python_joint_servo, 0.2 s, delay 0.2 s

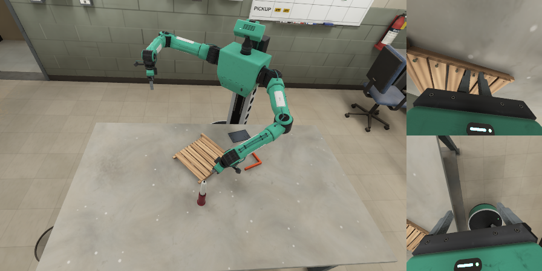R joints 111 68 -101 99 -81 96 -106, 558 -441 252, -1 0 -100, -69 -73 0, 106. L joints 84 37 -99 60 115 -68 -74, 745 267 46, 1 -40 -92, 100 0 1, 18. Torso joints 563. Base. Camera 1427 586 1127, -58 -37 -73, -60 80 8
right.servo_j([1.930, 1.182, -1.770, 1.727, -1.416, 1.680, -1.844])
right.gripper.move(0.106)
left.servo_j([1.465, 0.643, -1.728, 1.044, 2.009, -1.184, -1.288])
left.gripper.move(0.018)
torso.move(0.563)
base.move(0.000, 0.000, 0.000)

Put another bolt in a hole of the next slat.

left.servo_j([1.474, 0.647, -1.723, 1.051, 2.007, -1.194, -1.280])
